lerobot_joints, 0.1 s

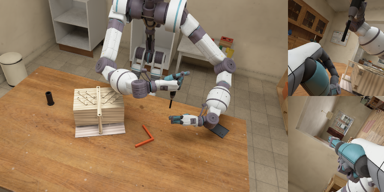R joints 67 -2 -48 77 125 -67 22, 549 341 454, -91 40 11, 41 91 4, 0, tips 85 117 98, 32 47 79, 7 44 72. L joints 27 57 -26 83 155 -60 -55, 591 331 143, -14 -91 -39, -82 33 -47, 0, tips 24 -50 133, 28 -65 135, 9 -55 82. Torso joints 516. Base. Camera 1587 381 1150, -74 -17 -65, -29 95 8
{"right_j1.pos": 67.3, "right_j2.pos": -1.7, "right_j3.pos": -48.3, "right_j4.pos": 76.6, "right_j5.pos": 124.5, "right_j6.pos": -66.6, "right_j7.pos": 21.6, "right_grip.pos": 0, "right_thumb_x.pos": 85.2, "right_thumb_y.pos": 116.9, "right_thumb_z.pos": 98.5, "right_index_x.pos": 31.6, "right_index_y.pos": 47.1, "right_index_z.pos": 79.1, "right_middle_x.pos": 6.9, "right_middle_y.pos": 44.1, "right_middle_z.pos": 72.0, "left_j1.pos": 26.8, "left_j2.pos": 57.0, "left_j3.pos": -25.5, "left_j4.pos": 83.5, "left_j5.pos": 155.2, "left_j6.pos": -59.7, "left_j7.pos": -55.1, "left_grip.pos": 0, "left_thumb_x.pos": 24.5, "left_thumb_y.pos": -49.7, "left_thumb_z.pos": 132.9, "left_index_x.pos": 27.8, "left_index_y.pos": -65.2, "left_index_z.pos": 135.0, "left_middle_x.pos": 8.9, "left_middle_y.pos": -55.0, "left_middle_z.pos": 81.9, "t1.pos": 515.8, "forward.pos": 0.0, "left.pos": 0.0, "turn_left.pos": 0.0}

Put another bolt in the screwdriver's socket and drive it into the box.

{"right_j1.pos": 67.8, "right_j2.pos": -1.2, "right_j3.pos": -49.2, "right_j4.pos": 76.6, "right_j5.pos": 125.2, "right_j6.pos": -65.9, "right_j7.pos": 20.9, "right_grip.pos": 0, "right_thumb_x.pos": 83.9, "right_thumb_y.pos": 118.3, "right_thumb_z.pos": 98.8, "right_index_x.pos": 32.4, "right_index_y.pos": 48.4, "right_index_z.pos": 75.5, "right_middle_x.pos": 7.1, "right_middle_y.pos": 47.2, "right_middle_z.pos": 68.6, "left_j1.pos": 22.9, "left_j2.pos": 54.0, "left_j3.pos": -20.2, "left_j4.pos": 85.2, "left_j5.pos": 156.6, "left_j6.pos": -56.7, "left_j7.pos": -48.8, "left_grip.pos": 0, "left_thumb_x.pos": 25.1, "left_thumb_y.pos": -52.9, "left_thumb_z.pos": 131.1, "left_index_x.pos": 28.6, "left_index_y.pos": -63.1, "left_index_z.pos": 134.3, "left_middle_x.pos": 8.9, "left_middle_y.pos": -55.5, "left_middle_z.pos": 79.8, "t1.pos": 515.8, "forward.pos": 0.0, "left.pos": 0.0, "turn_left.pos": 0.0}
